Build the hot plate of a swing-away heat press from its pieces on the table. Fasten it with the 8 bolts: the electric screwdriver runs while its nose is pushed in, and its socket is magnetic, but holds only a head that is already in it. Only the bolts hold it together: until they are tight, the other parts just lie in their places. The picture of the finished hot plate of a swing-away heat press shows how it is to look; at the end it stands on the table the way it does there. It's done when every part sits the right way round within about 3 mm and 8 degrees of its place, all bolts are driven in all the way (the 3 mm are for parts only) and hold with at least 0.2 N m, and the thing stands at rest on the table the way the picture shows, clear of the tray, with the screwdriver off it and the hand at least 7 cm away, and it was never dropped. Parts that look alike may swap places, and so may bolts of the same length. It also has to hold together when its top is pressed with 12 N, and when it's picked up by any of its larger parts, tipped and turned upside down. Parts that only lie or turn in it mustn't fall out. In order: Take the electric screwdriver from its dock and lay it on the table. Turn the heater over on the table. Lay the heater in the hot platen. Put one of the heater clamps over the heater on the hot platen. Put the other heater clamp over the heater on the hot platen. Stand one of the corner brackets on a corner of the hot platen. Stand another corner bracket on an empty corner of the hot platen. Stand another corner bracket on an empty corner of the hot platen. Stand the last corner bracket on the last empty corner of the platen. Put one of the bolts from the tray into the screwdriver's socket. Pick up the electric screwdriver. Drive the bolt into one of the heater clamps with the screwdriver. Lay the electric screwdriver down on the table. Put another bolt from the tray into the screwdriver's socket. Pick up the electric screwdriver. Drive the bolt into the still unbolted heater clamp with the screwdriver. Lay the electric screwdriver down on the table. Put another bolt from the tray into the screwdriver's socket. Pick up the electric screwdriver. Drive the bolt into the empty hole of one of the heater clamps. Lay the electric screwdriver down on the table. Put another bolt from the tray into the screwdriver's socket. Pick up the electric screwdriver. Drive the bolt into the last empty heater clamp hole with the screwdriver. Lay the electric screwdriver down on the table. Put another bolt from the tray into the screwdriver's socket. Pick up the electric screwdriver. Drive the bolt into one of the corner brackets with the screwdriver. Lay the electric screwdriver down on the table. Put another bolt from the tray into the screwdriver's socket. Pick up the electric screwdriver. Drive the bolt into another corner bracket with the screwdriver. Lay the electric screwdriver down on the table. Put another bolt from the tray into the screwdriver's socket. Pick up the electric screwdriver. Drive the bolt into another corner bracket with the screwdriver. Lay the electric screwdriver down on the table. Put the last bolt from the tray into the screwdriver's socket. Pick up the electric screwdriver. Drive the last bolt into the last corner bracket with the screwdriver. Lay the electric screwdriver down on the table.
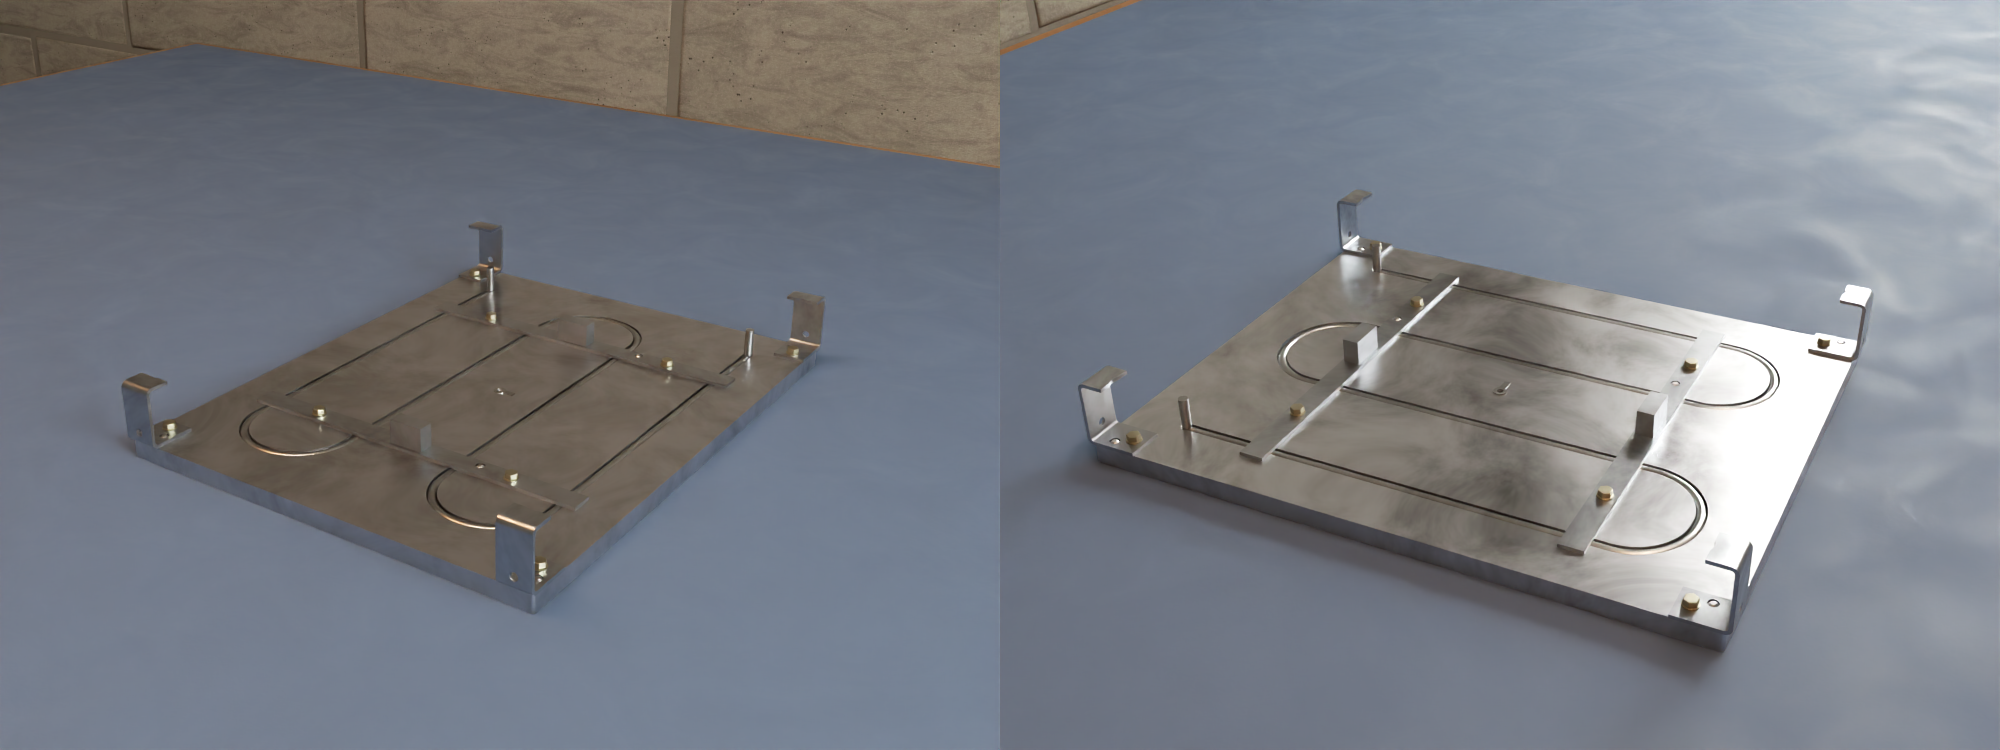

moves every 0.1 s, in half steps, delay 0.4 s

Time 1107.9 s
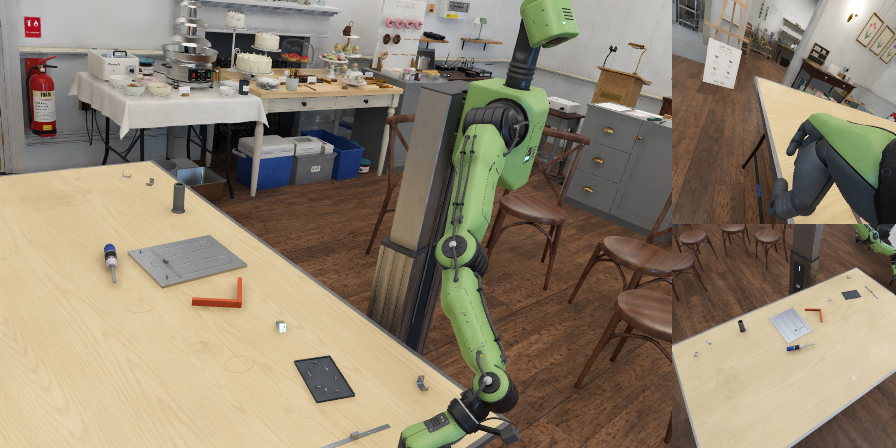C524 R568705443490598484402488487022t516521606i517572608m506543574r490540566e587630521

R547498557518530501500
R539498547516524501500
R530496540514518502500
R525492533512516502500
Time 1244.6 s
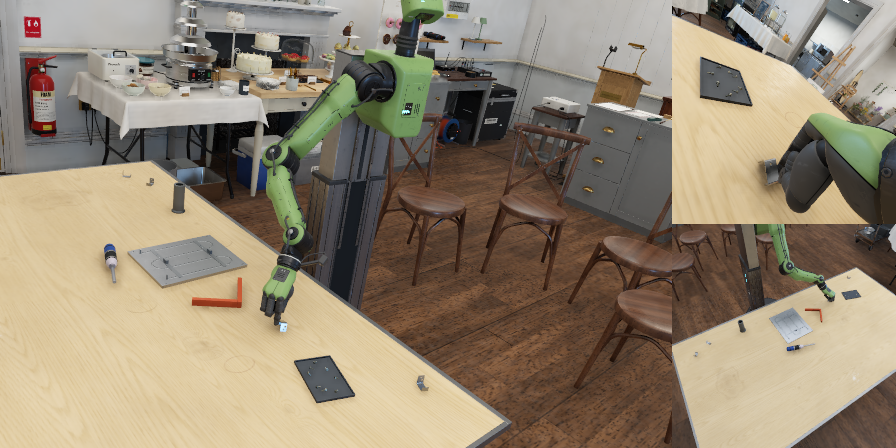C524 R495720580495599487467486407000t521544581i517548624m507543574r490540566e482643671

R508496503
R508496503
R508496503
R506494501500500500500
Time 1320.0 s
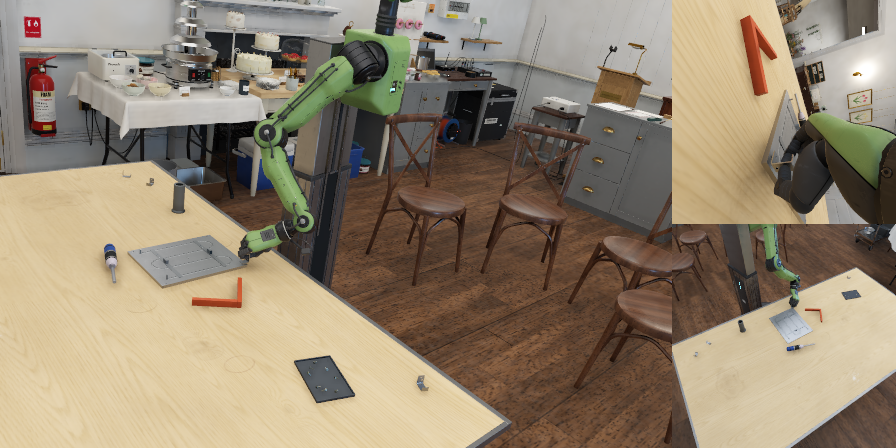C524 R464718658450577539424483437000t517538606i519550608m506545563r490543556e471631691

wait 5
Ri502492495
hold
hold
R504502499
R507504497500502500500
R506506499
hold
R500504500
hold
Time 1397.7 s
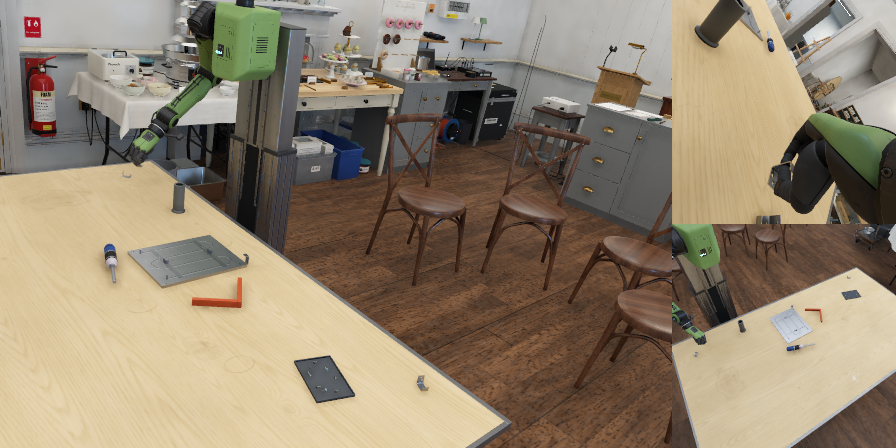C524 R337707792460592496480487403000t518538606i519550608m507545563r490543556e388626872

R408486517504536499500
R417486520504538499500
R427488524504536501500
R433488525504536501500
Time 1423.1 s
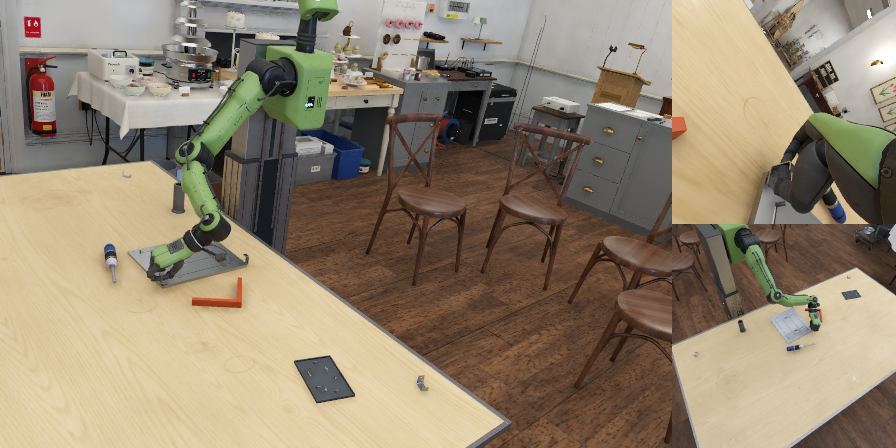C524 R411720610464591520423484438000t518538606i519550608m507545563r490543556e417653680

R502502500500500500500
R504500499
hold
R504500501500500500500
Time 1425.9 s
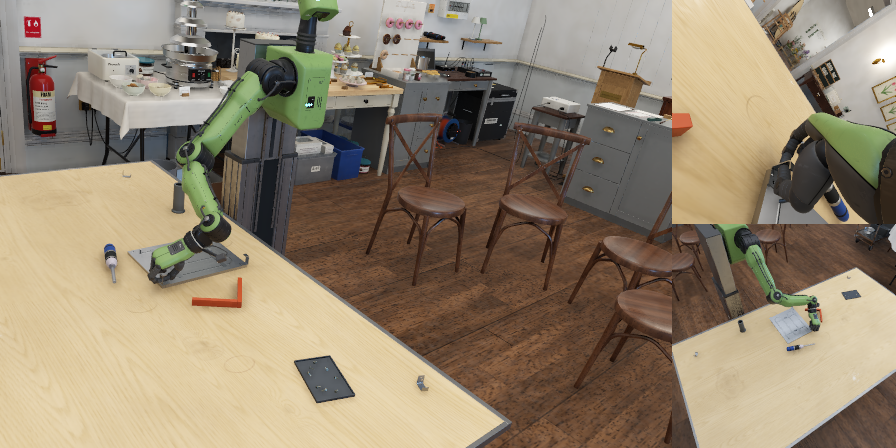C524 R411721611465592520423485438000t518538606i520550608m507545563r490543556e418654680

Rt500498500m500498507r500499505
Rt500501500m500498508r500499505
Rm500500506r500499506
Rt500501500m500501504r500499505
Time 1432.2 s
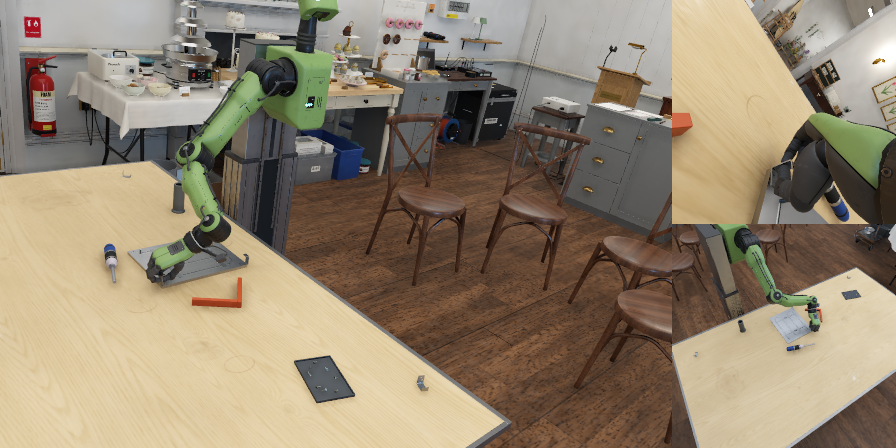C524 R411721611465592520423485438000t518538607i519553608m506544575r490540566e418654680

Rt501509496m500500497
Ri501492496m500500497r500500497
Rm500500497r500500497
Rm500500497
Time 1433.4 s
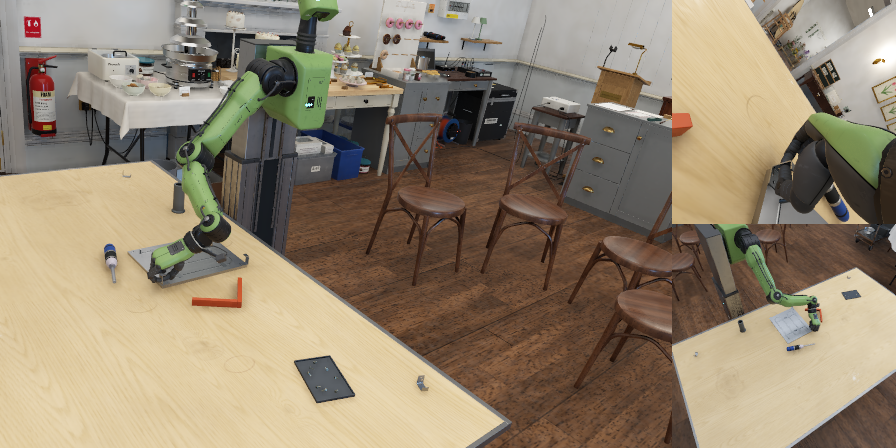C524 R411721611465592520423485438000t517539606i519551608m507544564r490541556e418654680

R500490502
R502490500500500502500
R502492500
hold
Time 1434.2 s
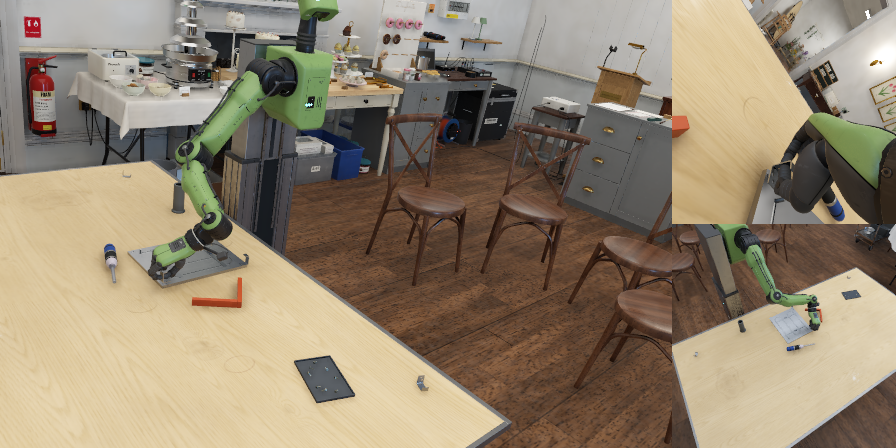C524 R412719611464591520423484438000t517539606i519550608m507545563r490543556e417653680

hold
hold
hold
hold
hold
hold
hold
Ri502492494
hold
hold
hold
Rt502508496
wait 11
R498502500504500501500
R494506501512500502500
R496508499512500502500
R498506500
R498504500
hold
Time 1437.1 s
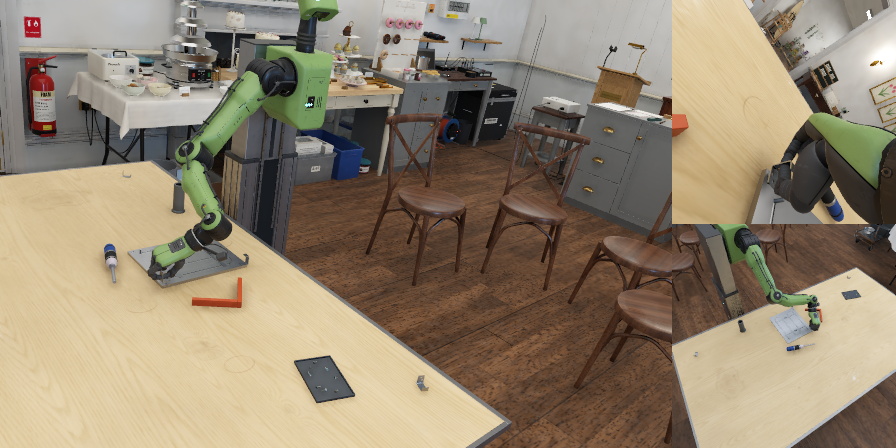C524 R411719611464591522423484438000t518539606i519550608m507545563r490543556e417653680

R500502500
hold
R504502499500500500500
hold
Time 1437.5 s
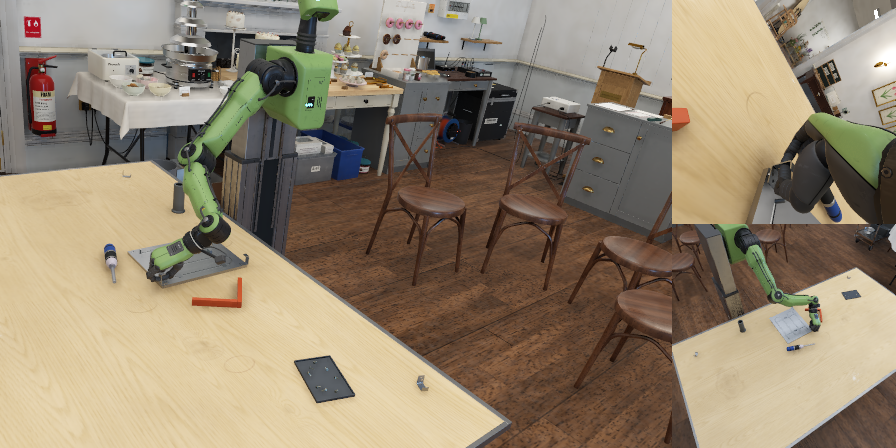C524 R410720611463589526424487437000t518539606i519550608m507545563r490543556e419654679

hold
R502500500500500500500
hold
R504500501
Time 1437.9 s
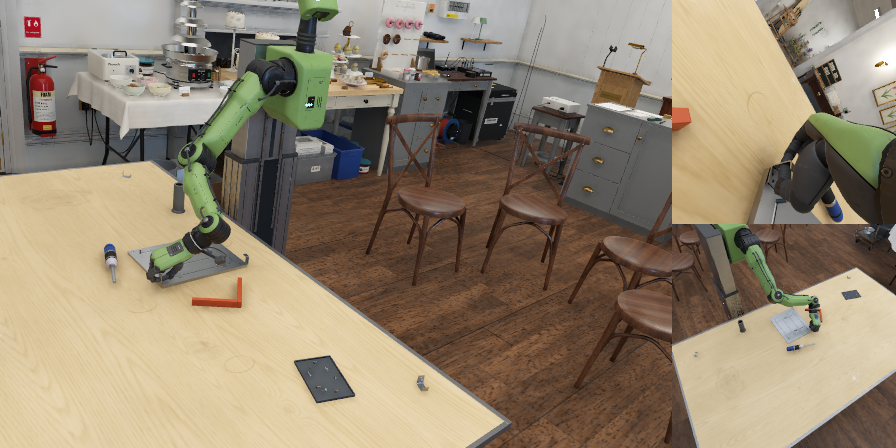C524 R411721611464590526423487437000t518539606i519550608m507545563r490543556e419654679

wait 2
R502502500
hold
R502500500500500500500
R500500500
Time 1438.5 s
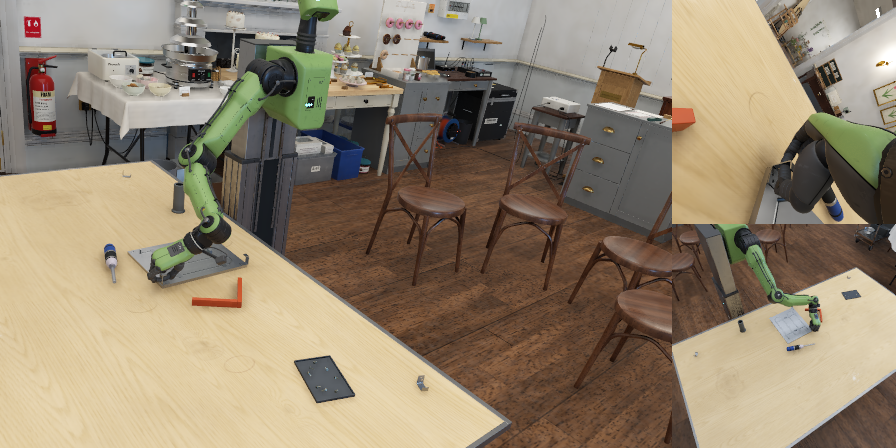C524 R411721611464590526423488437000t518539606i519550608m507545563r490543556e420654678

hold
R498500500
hold
hold
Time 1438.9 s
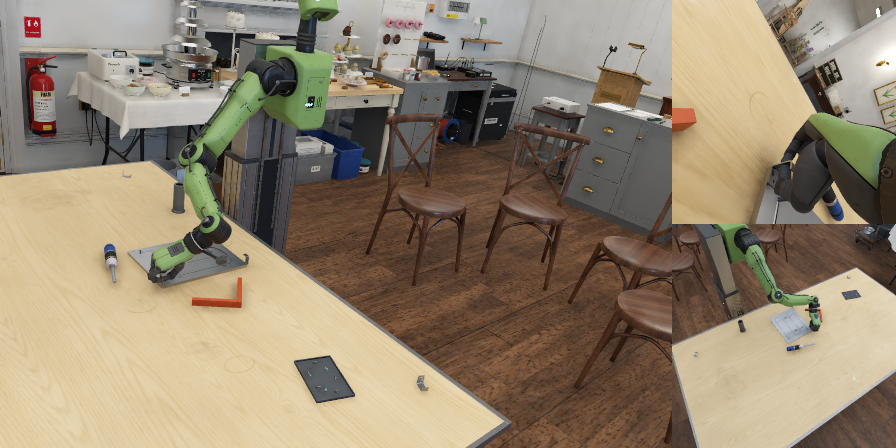C524 R411721611464590526423488437000t518539606i519550608m507545563r490543556e420654678

hold
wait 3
Rt501505498i501495497
Rt500501500i500499500
Rt500499500i500501500
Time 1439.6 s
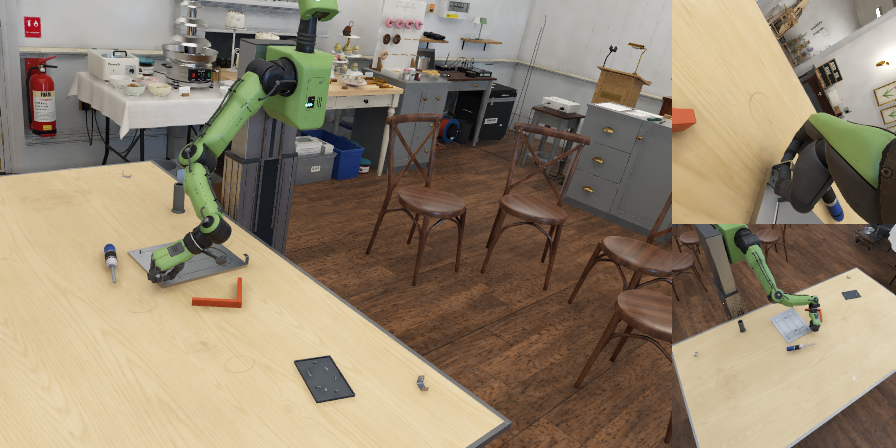C524 R411721611464590526423488437000t518539606i519550608m507545563r490543556e420654678

Rt500497500i500503500
Rt500496501i499504500
Rt501493501i499509500m500500502r500499502
Rt500496500i499507500m500500503r500498506
Rt500500499m500498507r500497507
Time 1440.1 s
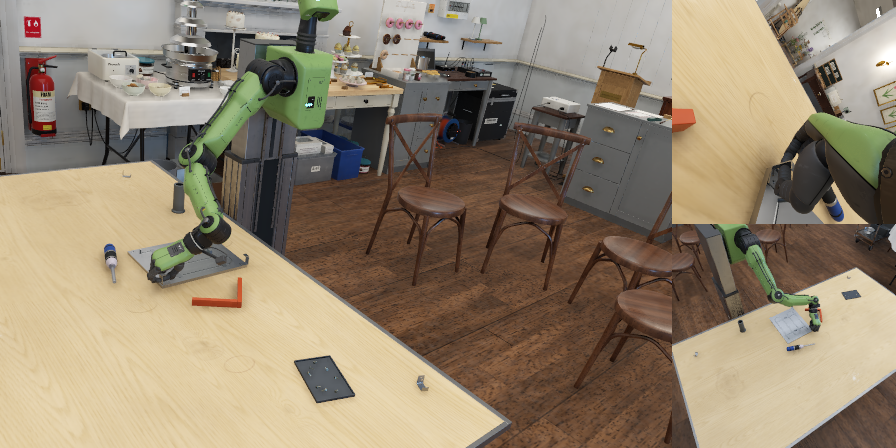C524 R411721611464590526423488437000t517538606i519552608m507545563r490543556e420654678

Rt500502500m500498508r500498506
Rm500499507r500499504
Rm500500502r500500503
Rm500501502
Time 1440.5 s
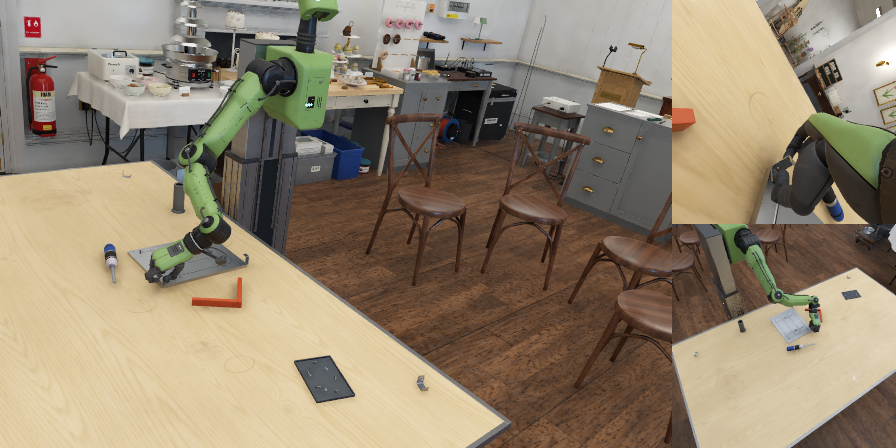C524 R411721611464590526423488437006t518532606i518560608m507545565r490541559e420654678

hold
hold
hold
Rm499500501
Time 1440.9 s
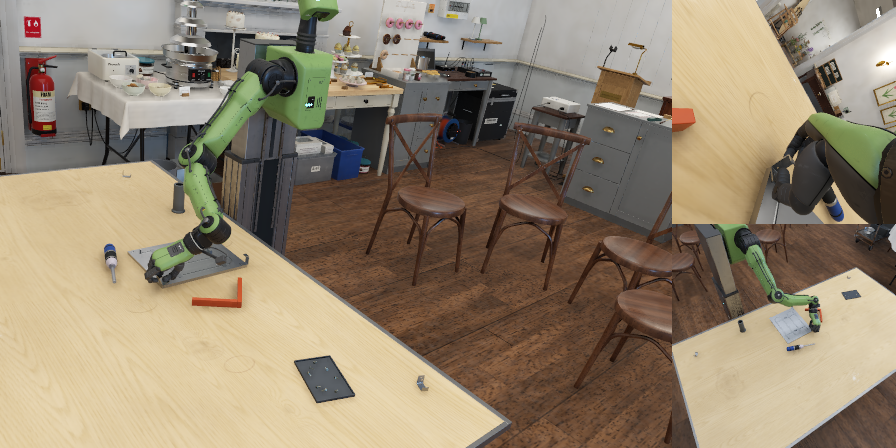C524 R411721611464590526423488437003t518534607i518561608m507543572r490540565e420654678

hold
Rm499500502
hold
hold
Rm500500501
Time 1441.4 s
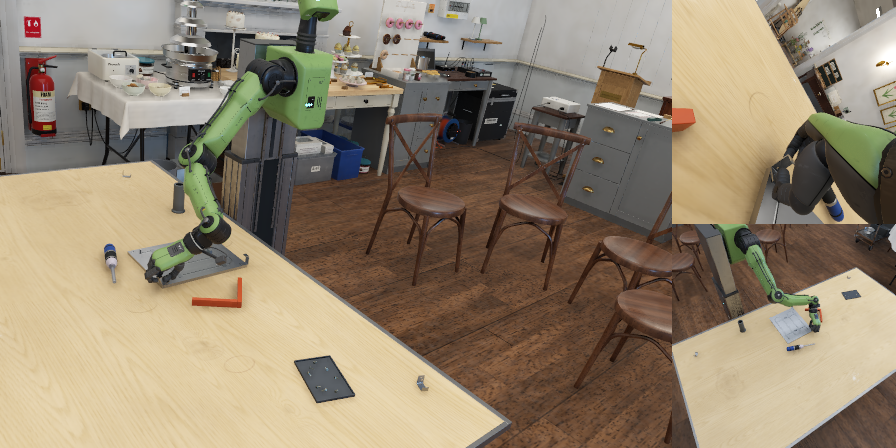C524 R411721611464590526423488437004t518534607i518561608m506544574r490540566e420654678

hold
Rm501500501
hold
hold
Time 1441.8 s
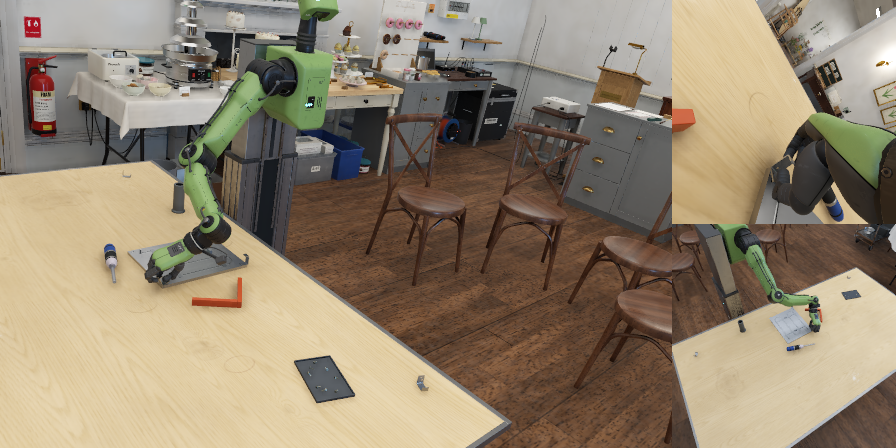C524 R411721611464590526423488437003t518534607i518561608m506543574r490540566e420654678

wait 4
Ri500499500
Ri500499499
hold
Ri500499499m499501500
hold
hold
hold
Rm500500501
hold
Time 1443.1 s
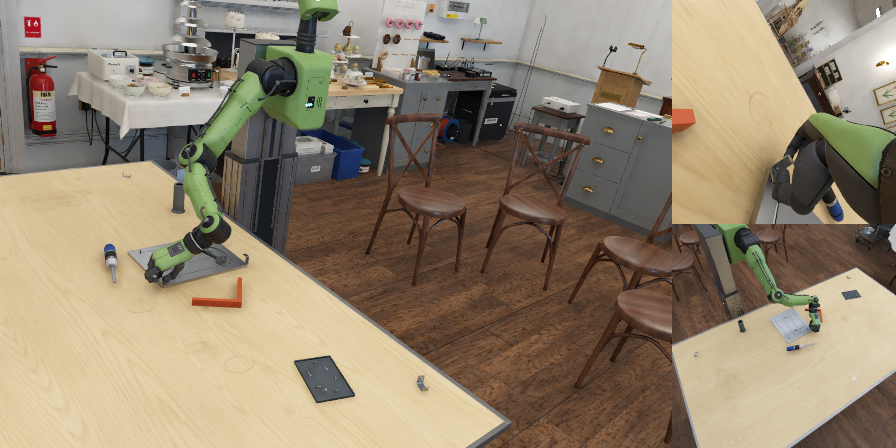C524 R411721611464590526423488437003t518534607i518560608m506543574r490540566e420654678

hold
hold
hold
Rm500499500
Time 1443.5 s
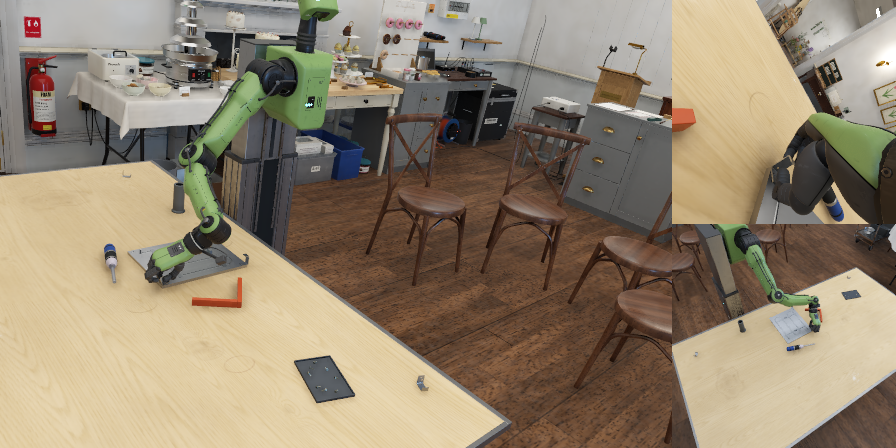C524 R411721611464590526423488437003t518534607i518560607m506544574r490540566e420654678

hold
Ri500500501
hold
Rm500500501
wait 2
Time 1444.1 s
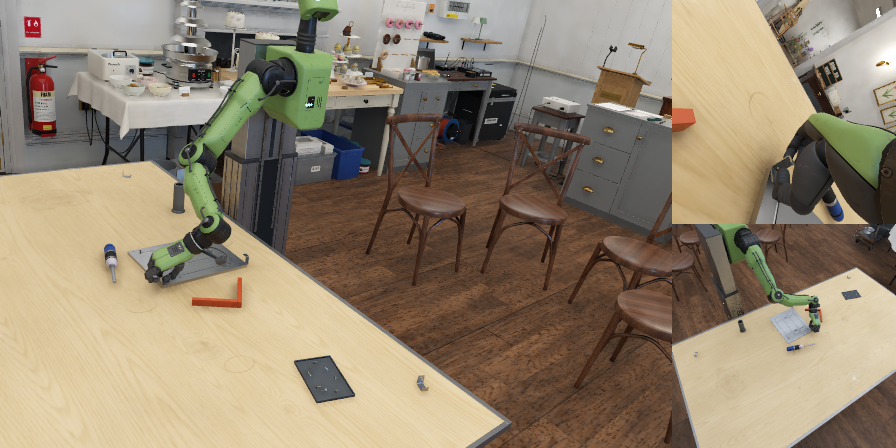C524 R411721611464590526423488437003t518534607i518560607m506543574r490540566e420654678

Rm500501500
hold
hold
hold
hold
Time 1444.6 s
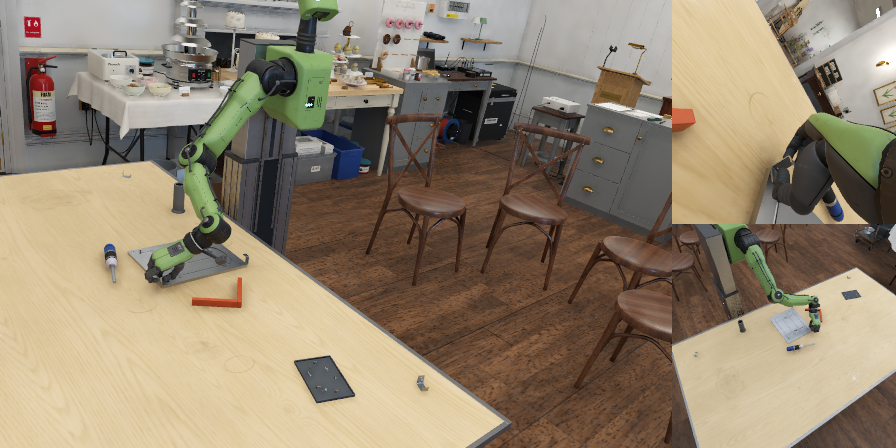C524 R411721611464590526423488437003t518534607i518560608m506543575r490540566e420654678

hold
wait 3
Rt500504500i501494500
hold
Rt500504500i501494500
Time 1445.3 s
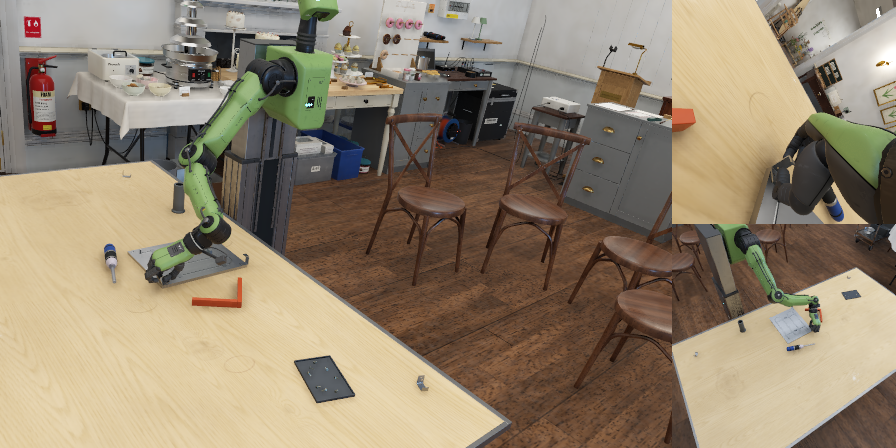C524 R411721611464590526423488437003t518534607i518560608m506544574r490540566e420654678

Ri500495499
hold
Rt500499500i500499500
Rt500502498i501497498m500500499
Rt501506496i502493496m500500497r500500497
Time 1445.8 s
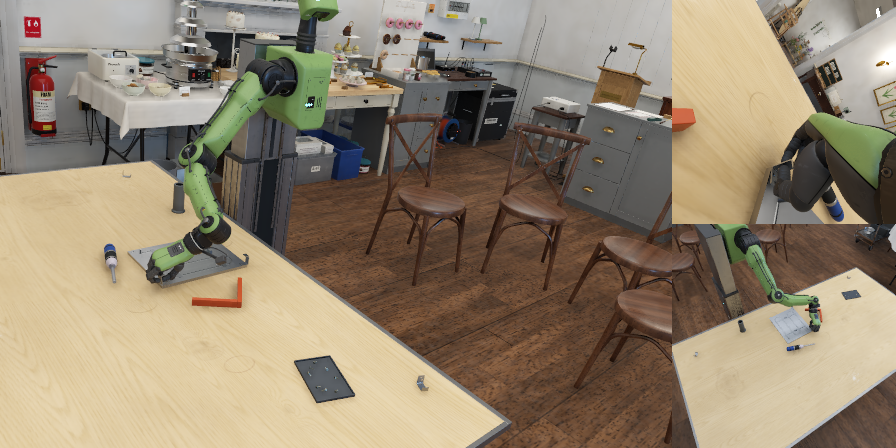C524 R411721611464590526423488437000t518538607i519554609m506544574r490540566e420654678

Rt501509495i502491494
Ri501493495m500500497r500500497
Rt501509495i501492495m500500497r500500497
Rm500500497
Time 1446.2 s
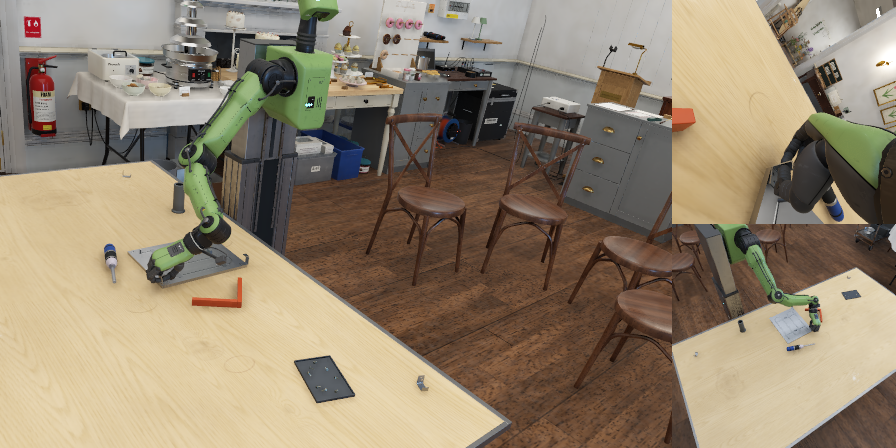C524 R411721611464590526423488437000t518538606i520552608m506544574r490540565e420654678

Rm500500497r500500497
Rm500500497r500501497
Rm500500497
Rm500500497r500501498
Rm500500497r500501498
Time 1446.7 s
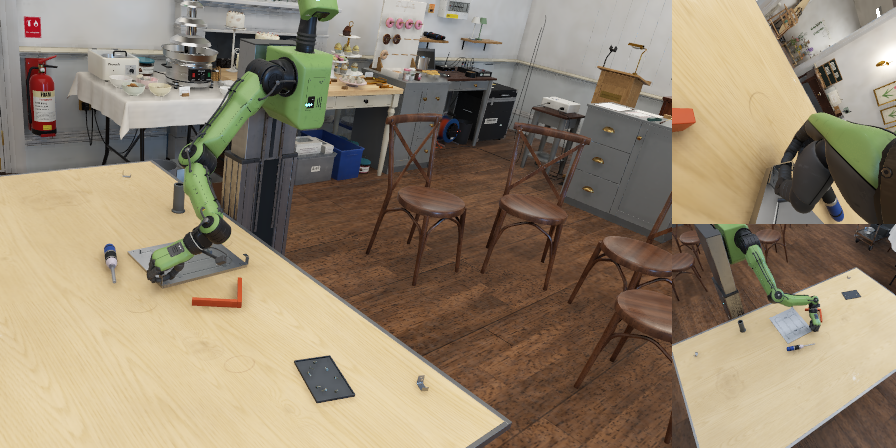C524 R411721611464590526423488437000t517539606i519551608m506544569r490540560e420654678

Rm500501498
Rm500501498r500501499
hold
hold
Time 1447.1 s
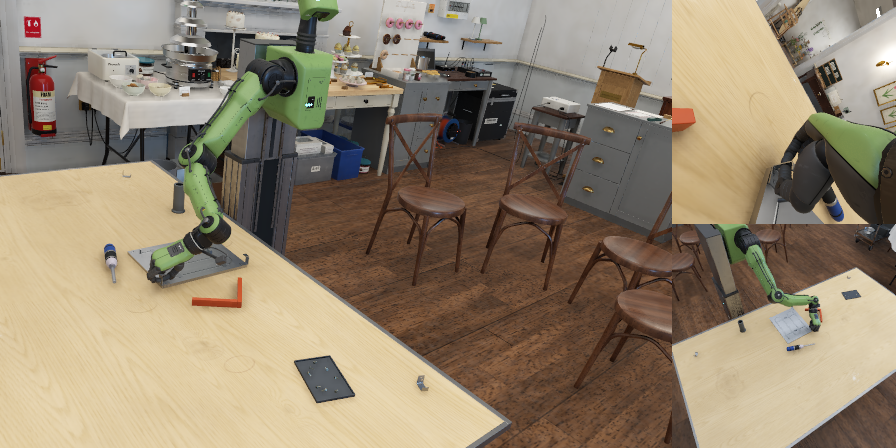C524 R411721611464590526423488437000t517539606i519551608m506544565r490541557e420654678

R502496502
R502492502500500502500
R500490502
R500490500
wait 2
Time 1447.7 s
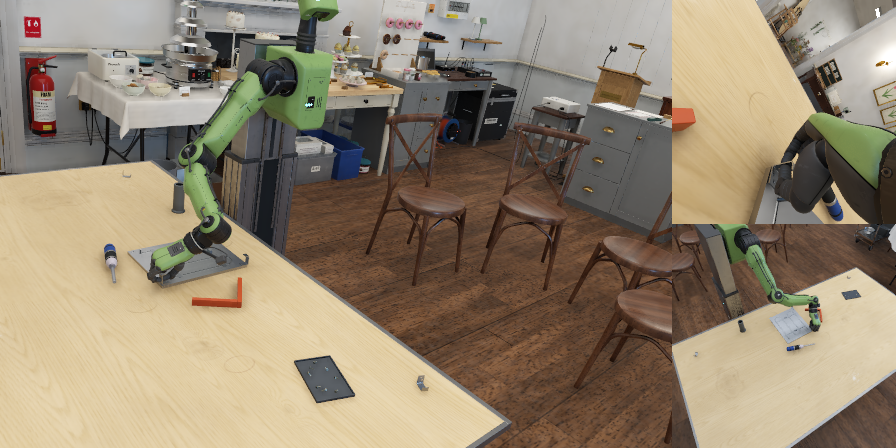C524 R411720611464590526423487437000t517539606i519551608m506545562r490543556e420654679

hold
hold
hold
hold
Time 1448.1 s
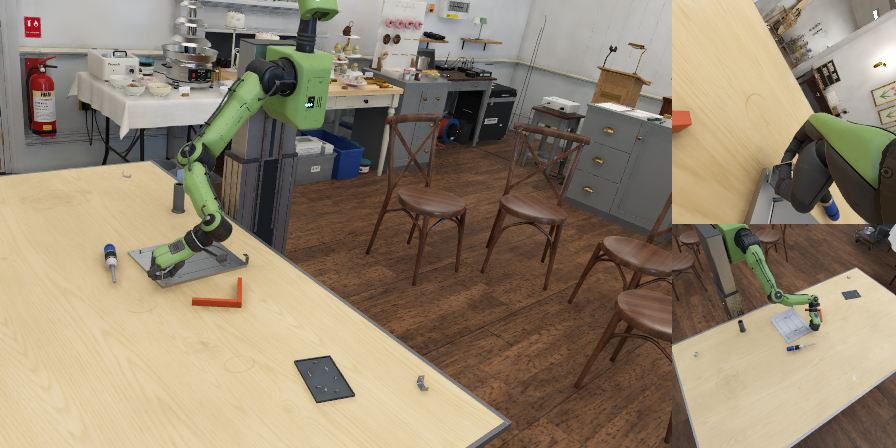C524 R411719611463589526424487437000t517539606i519551608m506545562r490543556e419654678

hold
hold
hold
hold
Rt502509496
hold
hold
Rt502509495
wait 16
R498502500502500500500
R496506497
Rt503509495
R498504500
R500504500500500500500
R502504500
hold
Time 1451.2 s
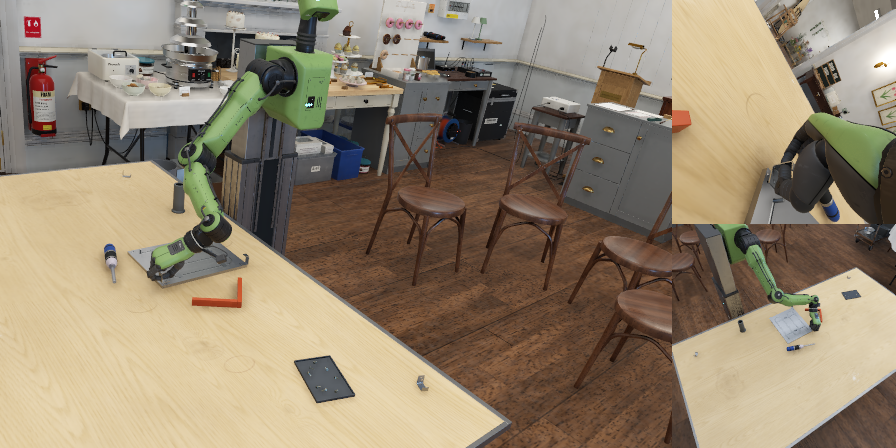C524 R411719611463589526424487437000t517539606i519551608m506545562r490543556e420654678

R502502500500500500500
R502502500
R502502500
R502500500500500500500
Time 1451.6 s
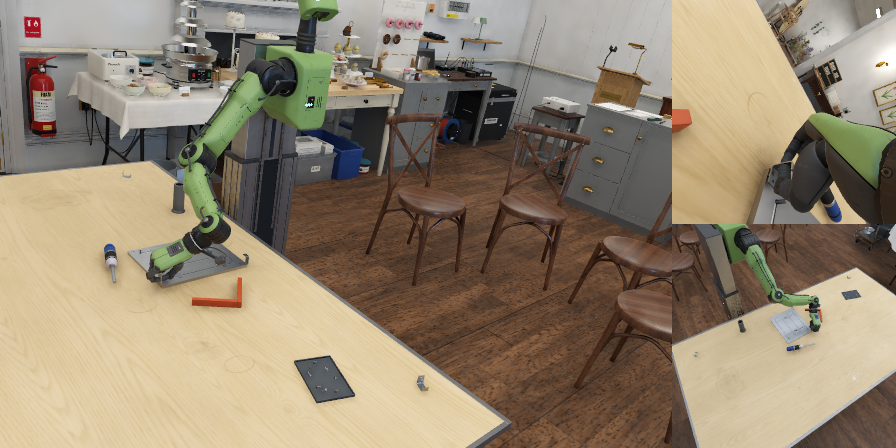C524 R411720611464589527423488437000t518539606i519551608m506545562r490543556e420654678

R504500501
Rt501508496
R502500498
R502502498500500500500
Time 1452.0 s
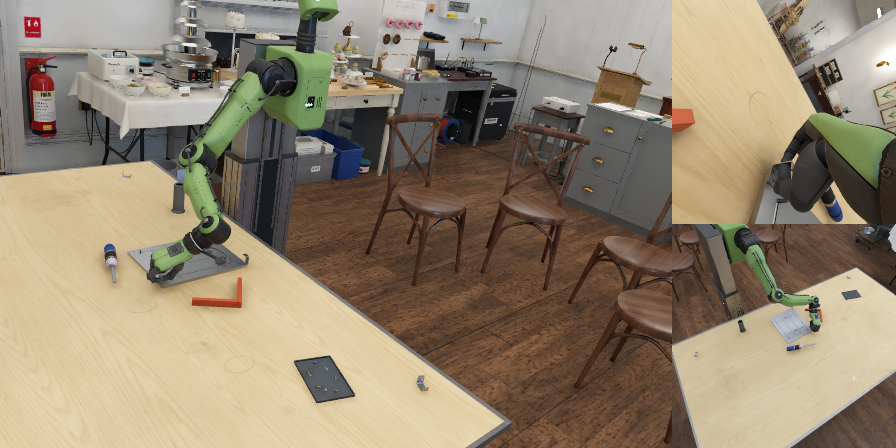C524 R411721611464589527423488437000t518539606i519551608m506545562r490543556e420654678

hold
R502502500500500500500
hold
hold
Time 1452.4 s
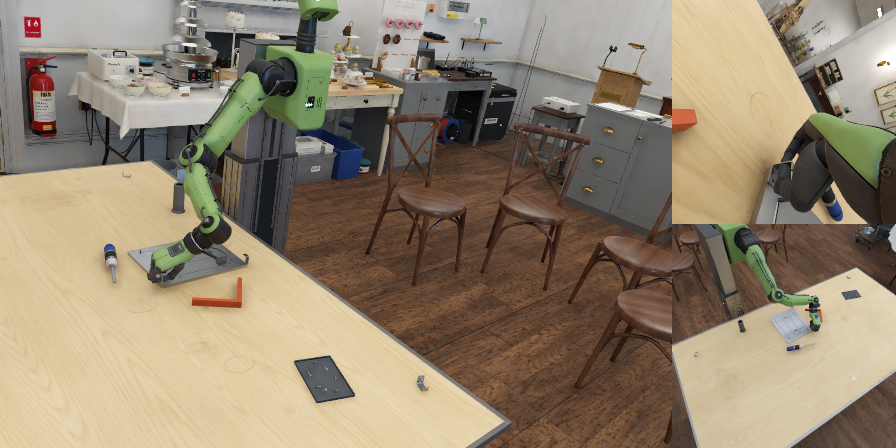C524 R411721611464590527423488437000t518539606i519551608m506545562r490543556e420654678

hold
R498502502
hold
hold
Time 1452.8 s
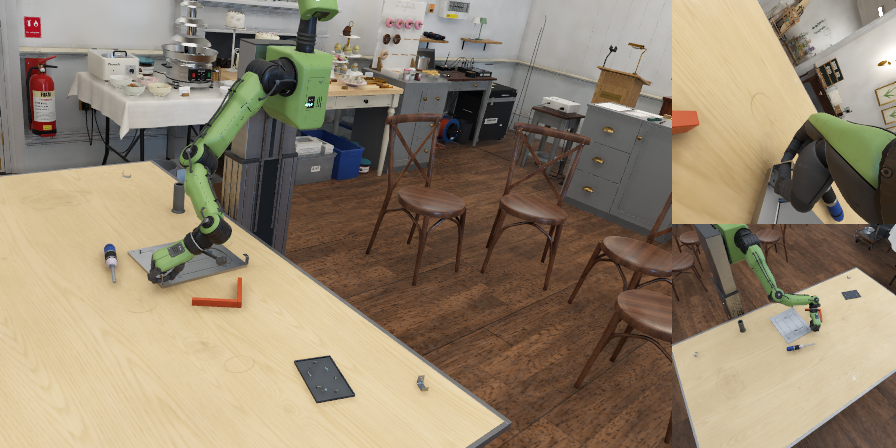C524 R412721610465590527423489437000t518539606i519551608m506545562r490543556e421654678

hold
hold
hold
hold
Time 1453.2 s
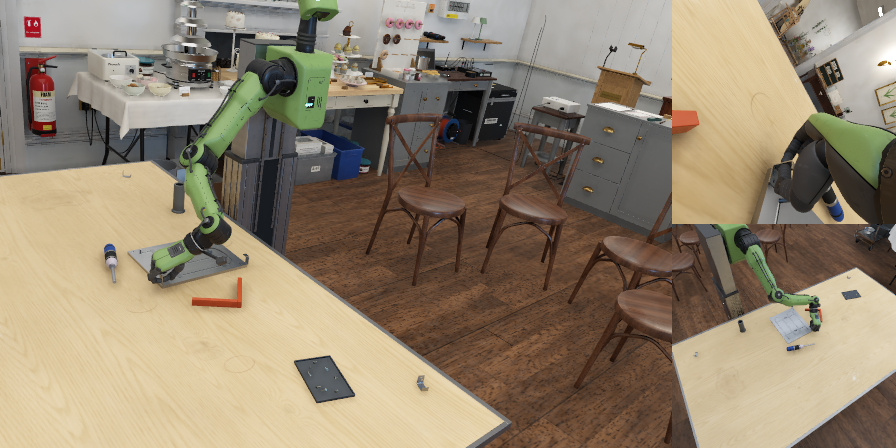C524 R412721610465590527423489437000t518539606i519551608m506545562r490543556e421654678

hold
hold
R498500502
hold
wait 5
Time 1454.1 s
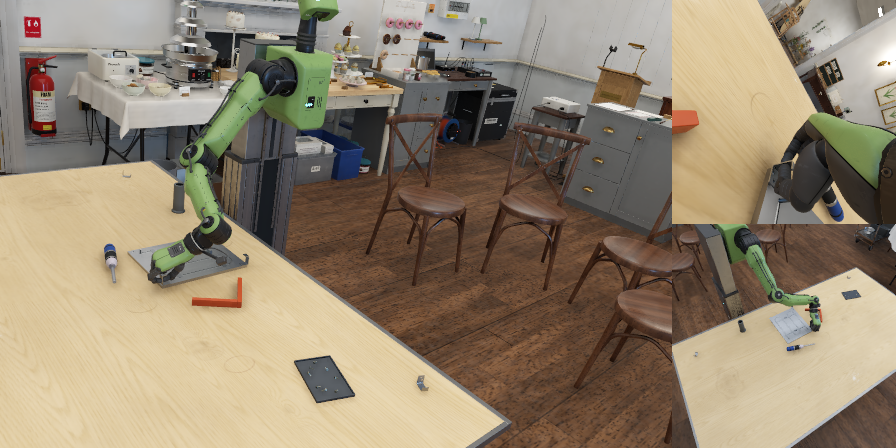C524 R412721610465590527423489437000t518539606i519551608m506545562r490543556e421654678

Rt501505498i501495497
Rt500501500i500499500
Rt500499500i500501500
Rt500497500i500503500
R500498500t500496500i500504499
Rt500494500i499508499m500499502r500499502
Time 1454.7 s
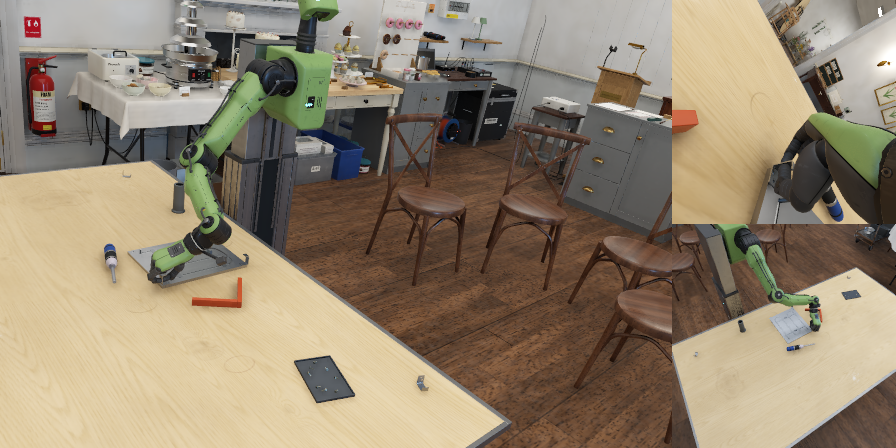C524 R412721611465590527423489437000t518539606i519551608m506545562r490543556e421654678

Rt500496500i499506500m500499507r500499505
R500500500t500499500m500499508r500499505
Rm500499507r500499506
Rm500500505r500499505
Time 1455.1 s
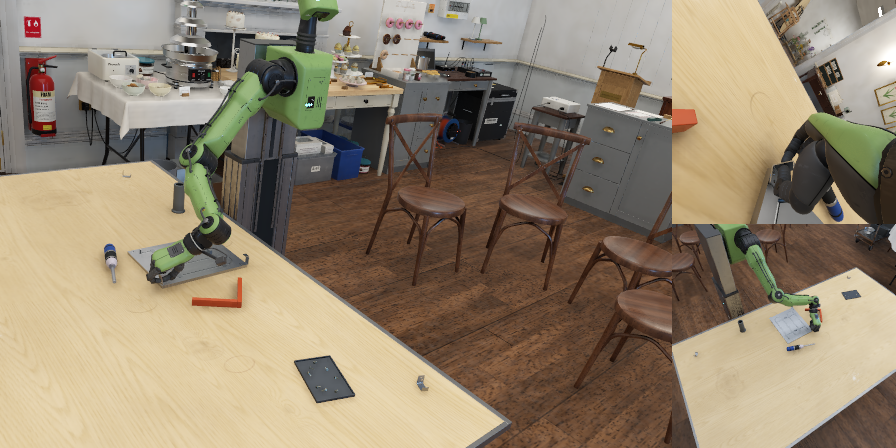C524 R411721611465590527423489437000t518537606i519554608m506545562r490543556e421654678

Rm500500502r500499504
Rm500500502
hold
hold
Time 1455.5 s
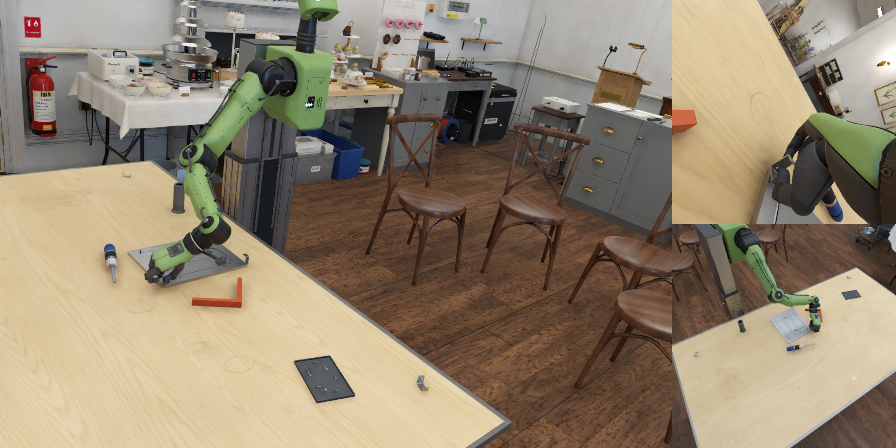C524 R411721610464590527423488437003t518534606i518560608m506543570r490541562e420654678

Rm500501501
hold
Rm500501501
Rm499500501
